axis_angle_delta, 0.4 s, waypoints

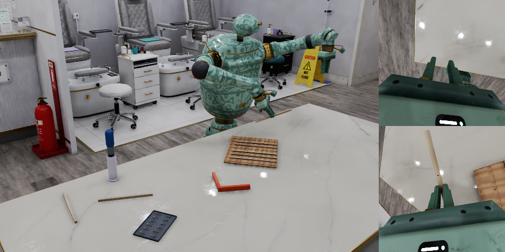R 479 -104 120, 22 54 -81, 56 -75 -35, 8. L 464 359 280, 0 -1 -100, 0 -100 1, 30. Base. Camera 1693 -1598 816, -73 57 -38, 61 79 0

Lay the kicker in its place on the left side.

right position: -0.4 -8.1 -4.2; rotation: -0.84 0.47 0.28 24.9; gripper: 0.0
left position: 0.0 0.0 0.0
